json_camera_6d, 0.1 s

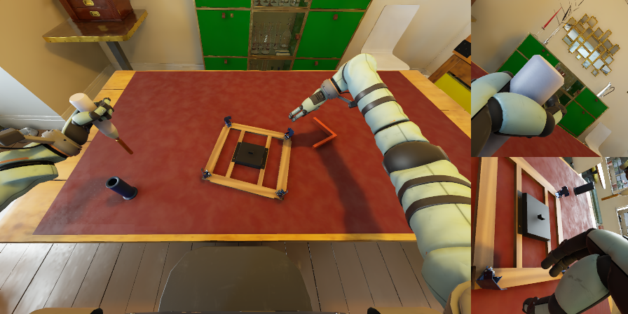R 240 -153 596, -16 25 95, -89 38 -25, 38, tips 12 14 105, 18 64 106, 3 64 105. L -280 -115 373, 94 -30 15, 34 80 -49, 0, tips 29 -54 86, 16 -31 58, 4 -30 57. Base. Head 0 46. Camera 539, 0 -55 -84
{"right": {"position": [0.240, -0.153, 0.596], "rotation": [0.428, 0.889, -0.163, -0.889, 0.381, -0.254], "gripper": 0.038, "thumb": [0.012, 0.014, 0.105], "index": [0.018, 0.064, 0.106], "middle": [0.003, 0.064, 0.105]}, "left": {"position": [-0.280, -0.115, 0.373], "rotation": [-0.023, -0.512, -0.859, 0.338, 0.804, -0.489], "gripper": 0.000, "thumb": [0.029, -0.054, 0.086], "index": [0.016, -0.031, 0.058], "middle": [0.004, -0.030, 0.057]}, "base": [0.000, 0.000, 0.000], "head": [-0.002, 0.802]}

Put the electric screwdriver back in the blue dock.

{"right": {"position": [0.238, -0.153, 0.596], "rotation": [0.428, 0.889, -0.163, -0.889, 0.381, -0.254], "gripper": 0.037, "thumb": [0.012, 0.014, 0.105], "index": [0.018, 0.064, 0.106], "middle": [0.004, 0.064, 0.106]}, "left": {"position": [-0.281, -0.114, 0.373], "rotation": [-0.017, -0.513, -0.858, 0.338, 0.805, -0.488], "gripper": 0.000, "thumb": [0.029, -0.055, 0.085], "index": [0.018, -0.039, 0.049], "middle": [0.004, -0.039, 0.046]}, "base": [0.000, -0.003, 0.000], "head": [-0.004, 0.802]}
